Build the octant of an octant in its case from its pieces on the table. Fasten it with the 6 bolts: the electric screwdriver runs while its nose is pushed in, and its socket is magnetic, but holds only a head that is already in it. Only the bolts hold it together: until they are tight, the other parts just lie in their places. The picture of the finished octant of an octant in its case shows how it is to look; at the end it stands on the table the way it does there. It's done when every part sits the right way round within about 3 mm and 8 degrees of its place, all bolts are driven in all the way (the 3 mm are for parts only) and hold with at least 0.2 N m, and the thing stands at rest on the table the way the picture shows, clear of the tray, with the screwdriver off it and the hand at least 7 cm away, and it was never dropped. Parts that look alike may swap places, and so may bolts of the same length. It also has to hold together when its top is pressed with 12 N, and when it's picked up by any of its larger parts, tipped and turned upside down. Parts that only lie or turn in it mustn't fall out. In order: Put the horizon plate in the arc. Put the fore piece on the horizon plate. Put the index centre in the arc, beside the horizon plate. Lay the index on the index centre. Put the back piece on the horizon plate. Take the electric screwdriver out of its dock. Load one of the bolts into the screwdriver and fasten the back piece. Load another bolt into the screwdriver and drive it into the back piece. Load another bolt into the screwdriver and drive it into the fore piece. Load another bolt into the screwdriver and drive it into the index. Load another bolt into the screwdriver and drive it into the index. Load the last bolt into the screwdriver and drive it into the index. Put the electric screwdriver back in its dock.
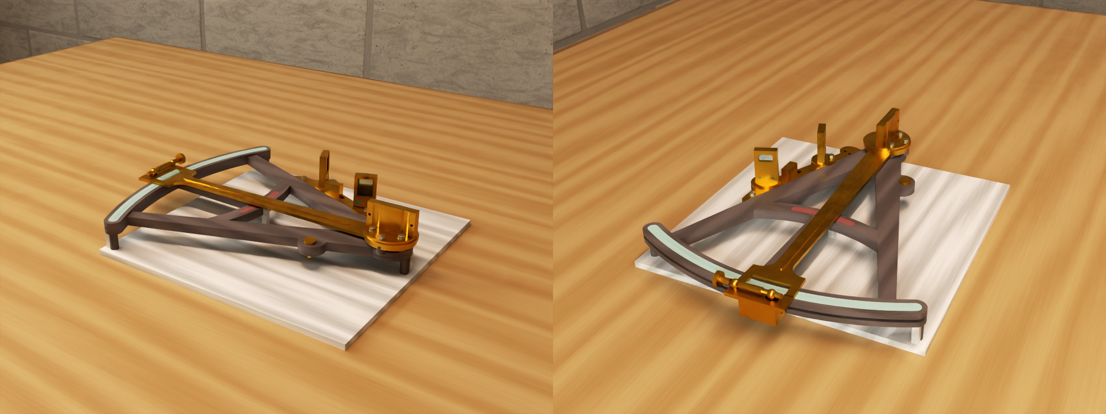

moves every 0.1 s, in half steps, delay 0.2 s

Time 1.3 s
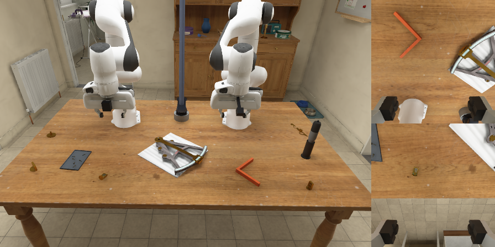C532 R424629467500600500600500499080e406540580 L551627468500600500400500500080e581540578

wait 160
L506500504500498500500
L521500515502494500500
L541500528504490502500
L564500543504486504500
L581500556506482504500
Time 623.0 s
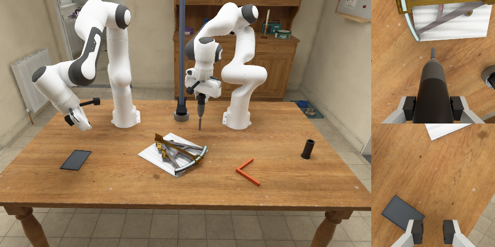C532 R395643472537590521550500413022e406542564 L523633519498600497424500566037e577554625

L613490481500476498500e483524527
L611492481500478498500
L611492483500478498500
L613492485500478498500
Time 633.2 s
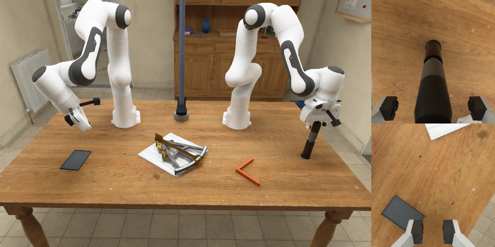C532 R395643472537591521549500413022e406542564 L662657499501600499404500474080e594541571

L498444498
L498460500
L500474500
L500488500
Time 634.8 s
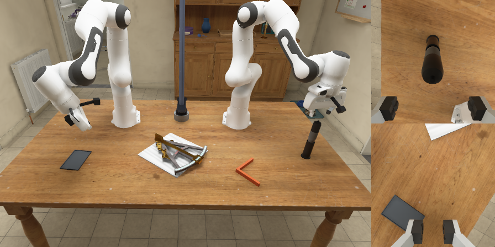C532 R395643472537591521549500413022e406542564 L662641499500600499403500474080e587540578

done
